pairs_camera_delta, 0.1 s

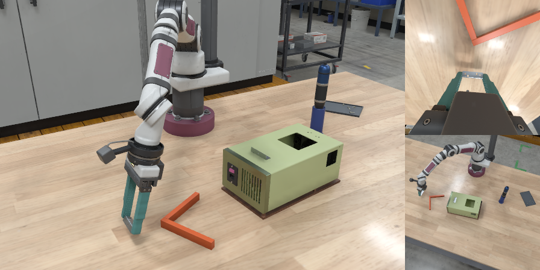R -146 174 864, -22 92 32, 48 39 -79, 49. Camera 583, 0 -90 -44

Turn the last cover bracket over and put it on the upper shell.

position x=-16 y=-4 z=+10 rotation rx=+0.5 ry=+9.0 rz=+4.4 grip=-8
